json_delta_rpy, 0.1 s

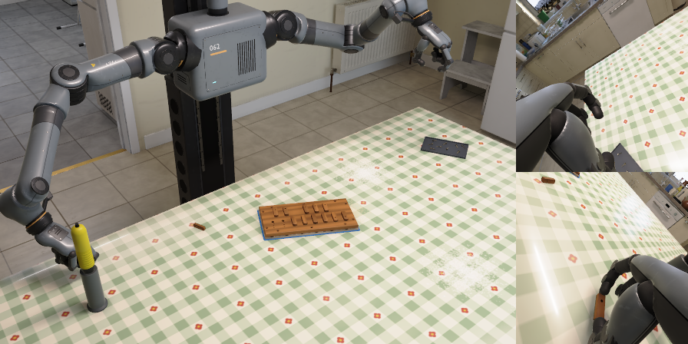R 391 -666 21, 0 0 -100, 81 59 0, 18, tips 17 23 108, 26 70 109, 6 45 63, -14 43 56. L 536 452 314, 1 0 -100, -97 -26 0, 29, tips 17 -15 108, 27 -78 109, 6 -44 75, -13 -40 67. Base. Camera 1477 -869 950, -68 48 -55, 59 81 -2

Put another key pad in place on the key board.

{"right": {"position": {"x": 2.4, "y": 3.2, "z": 7.8}, "grip": 0.02}}
